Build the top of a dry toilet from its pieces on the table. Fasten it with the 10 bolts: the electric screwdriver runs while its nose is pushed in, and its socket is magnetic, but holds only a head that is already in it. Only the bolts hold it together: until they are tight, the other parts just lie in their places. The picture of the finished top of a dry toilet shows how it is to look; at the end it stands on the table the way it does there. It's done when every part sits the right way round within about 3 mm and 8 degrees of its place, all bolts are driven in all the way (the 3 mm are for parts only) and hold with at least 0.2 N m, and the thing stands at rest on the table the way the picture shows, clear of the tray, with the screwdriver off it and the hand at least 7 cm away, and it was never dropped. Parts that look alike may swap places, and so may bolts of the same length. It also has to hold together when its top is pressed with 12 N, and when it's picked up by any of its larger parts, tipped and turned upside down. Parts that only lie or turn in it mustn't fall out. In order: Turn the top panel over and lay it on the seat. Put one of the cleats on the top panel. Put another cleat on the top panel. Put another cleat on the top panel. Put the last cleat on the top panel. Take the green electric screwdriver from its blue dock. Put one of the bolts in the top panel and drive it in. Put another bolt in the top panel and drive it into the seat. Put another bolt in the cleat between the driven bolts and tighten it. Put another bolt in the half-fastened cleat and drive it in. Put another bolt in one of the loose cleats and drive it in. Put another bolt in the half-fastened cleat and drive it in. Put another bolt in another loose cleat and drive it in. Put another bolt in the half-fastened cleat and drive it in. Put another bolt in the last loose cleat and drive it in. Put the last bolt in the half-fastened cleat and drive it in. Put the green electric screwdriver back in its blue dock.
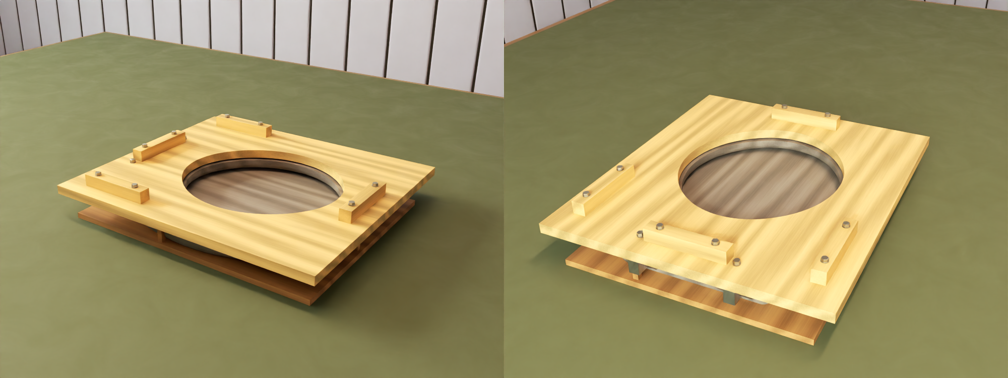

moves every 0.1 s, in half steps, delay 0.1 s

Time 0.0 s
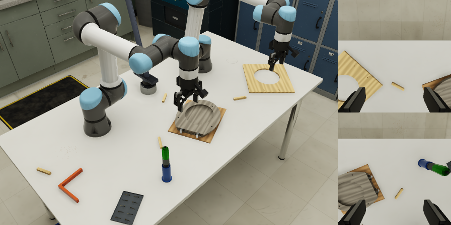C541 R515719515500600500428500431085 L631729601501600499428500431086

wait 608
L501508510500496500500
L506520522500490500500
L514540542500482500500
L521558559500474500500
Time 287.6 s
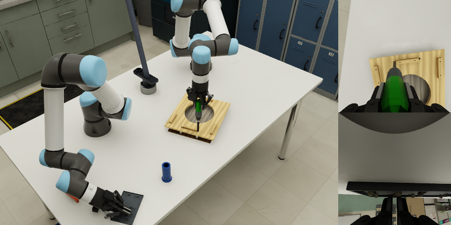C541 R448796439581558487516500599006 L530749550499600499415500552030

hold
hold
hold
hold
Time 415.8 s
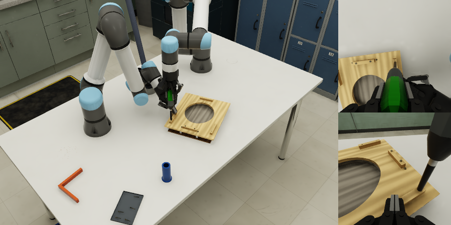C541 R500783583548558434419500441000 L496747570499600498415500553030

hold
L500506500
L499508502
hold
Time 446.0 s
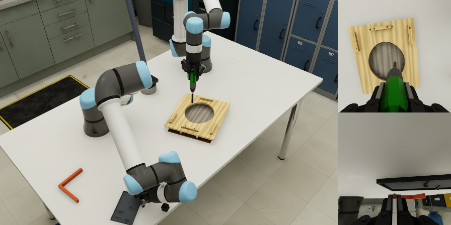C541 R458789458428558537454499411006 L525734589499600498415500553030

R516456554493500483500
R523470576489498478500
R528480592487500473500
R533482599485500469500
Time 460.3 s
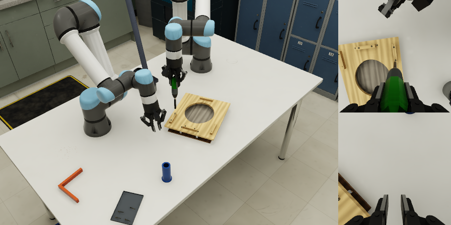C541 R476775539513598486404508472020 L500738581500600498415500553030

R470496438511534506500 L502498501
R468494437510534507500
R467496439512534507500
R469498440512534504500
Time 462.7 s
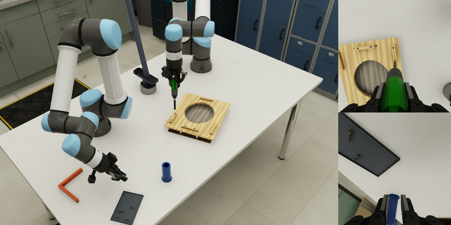C541 R442779467561579508466516593020 L501738581499600498415500553030

R478504447510530481500
R478506447512530482500
R477506446512530482500
R476506448510530481500
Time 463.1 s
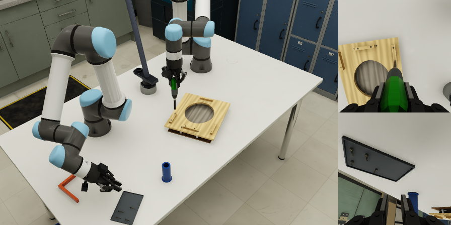C541 R438780456572569500489510599020 L501738581499600498415500553030

R476506448510530481500
R481508451511526483500
R490518460509520487500
R498528474505514491500
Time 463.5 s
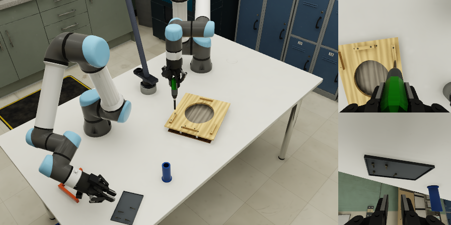C541 R433781445579560491510502599020 L501738581499600498415500553030

R504530488500508496500
R506526497
R504514500
R502504501
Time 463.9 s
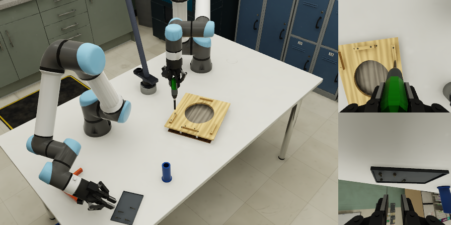C541 R434787442581558488515500599020 L501738581499600498415500553030

hold
hold
hold
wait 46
R503504499500500500491 L500502500
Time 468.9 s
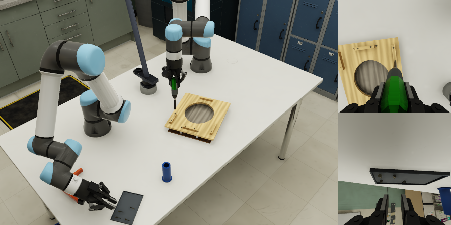C541 R434787443581558487515500599020 L501738581499600498415500553030

R507514499 L500510500
R511526497 L501518498
R515536497501502498500 L501520498
R515538497 L503520499
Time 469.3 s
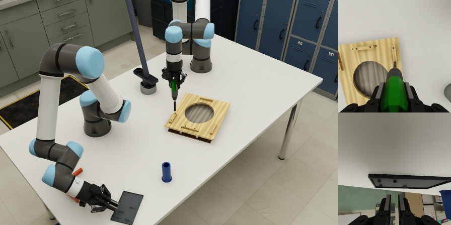C541 R436792442581558487515500599011 L501742581499600498415500553030

R510530499 L500516500
R504518500 L499512502
L499508502
R499502502499500502494 L499508502
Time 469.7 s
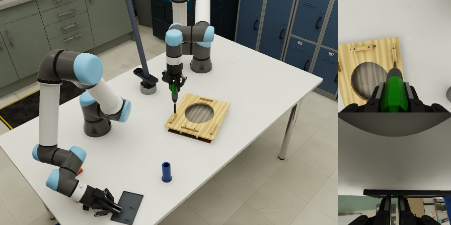C541 R438796442581557487516500599011 L501745581499600498415500553030

R500502500499500502494 L500508500
L500510500
hold
hold
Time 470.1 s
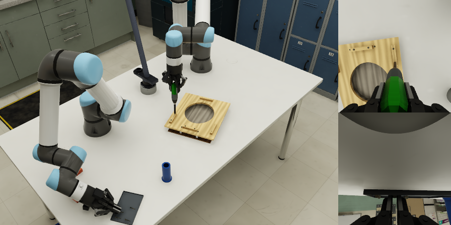C541 R438796442581558487516500599006 L501745581499600498415500553030

hold
hold
hold
hold
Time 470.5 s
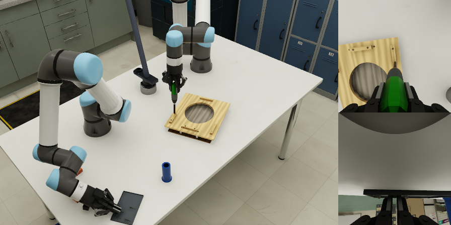C541 R438797442581558487516500599006 L501745581498600498415499553030

hold
hold
hold
hold
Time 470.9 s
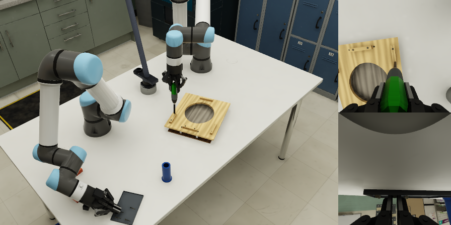C541 R438797442581558487516500599006 L501745581498600498415499553030

hold
hold
hold
hold
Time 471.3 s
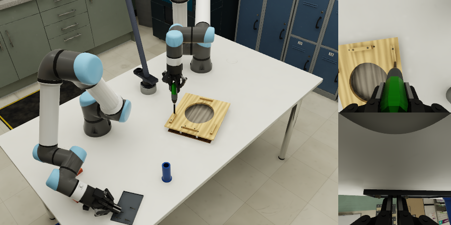C541 R438797442581558487516500599006 L501745581498600498415499553030

hold
hold
hold
hold
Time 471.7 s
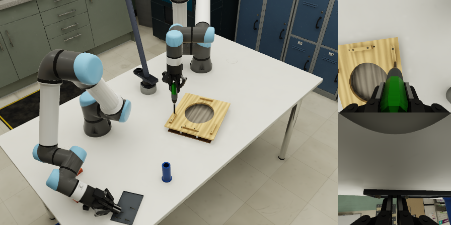C541 R438797442581558487516500599006 L501745581498600498415499553030

R500498500 L502508501
R502486501
R502468501 L503508504
R502450501500498500500
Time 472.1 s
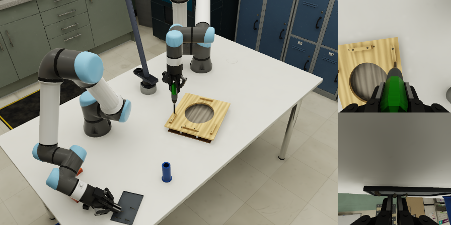C541 R438793442581558487516500599006 L501746581498600498415499553030

R505442507495494502500 L502508501
R516452517489486503500
R524466527484480505500
R531478535480476507500
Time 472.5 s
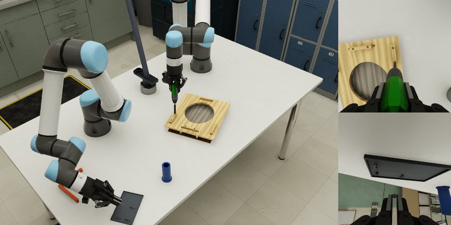C541 R441783445580558490507508599006 L501746581499600499415500553030

R535480540476472507500
R536480538476472507500 L500506500
R536478535478472506500
R537476536477472506500
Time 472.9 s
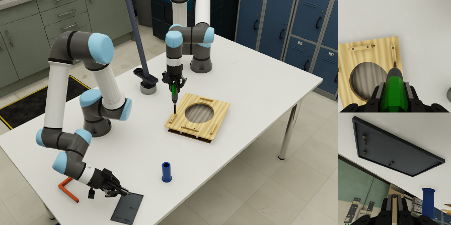C541 R449779454579561495486526596006 L501746582499600499415500553030

R536476538476472507500 L500506500
R535478537476472507500
R534480534477472508500
R533480536477472508500
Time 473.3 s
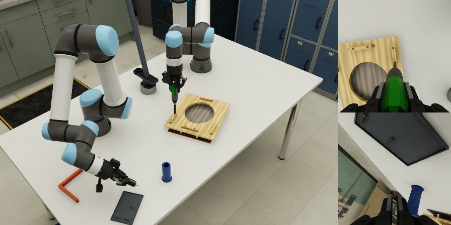C541 R455774461576564499468540586006 L501746582499600499415500553030

R533480536477472506500 L500506500
R536480535477472506500
R536478535476472507500
R536478535476472507500
